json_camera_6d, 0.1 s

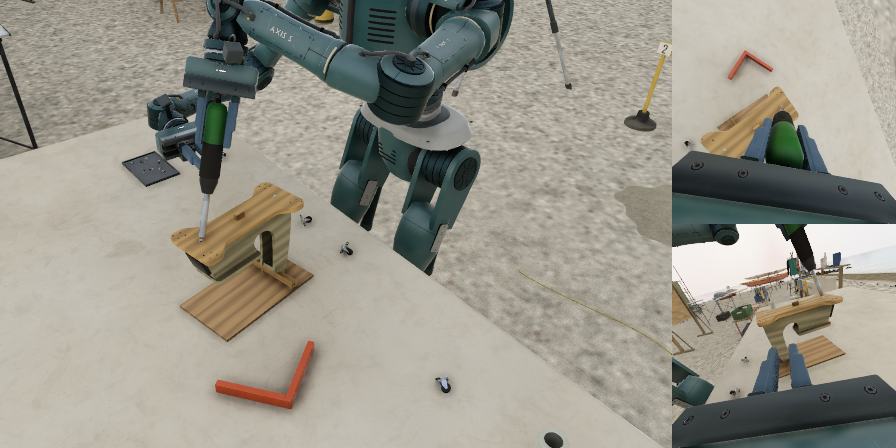R -272 -128 1211, 60 58 -55, -79 36 -49, 15. L -199 -139 943, -17 97 17, -98 -15 -13, 34. Base. Camera 800, 0 -80 -60
{"right": {"position": [-0.272, -0.128, 1.211], "rotation": [0.090, -0.729, -0.679, -0.794, 0.359, -0.491], "gripper": 0.015}, "left": {"position": [-0.199, -0.139, 0.943], "rotation": [0.097, 0.184, -0.978, -0.981, -0.150, -0.126], "gripper": 0.034}, "base": [0.000, 0.000, 0.000]}

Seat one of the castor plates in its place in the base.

{"right": {"position": [-0.269, -0.131, 1.208], "rotation": [0.107, -0.697, -0.709, -0.794, 0.369, -0.483], "gripper": 0.015}, "left": {"position": [-0.201, -0.142, 0.937], "rotation": [0.093, 0.200, -0.975, -0.982, -0.141, -0.123], "gripper": 0.000}, "base": [0.000, 0.000, 0.000]}
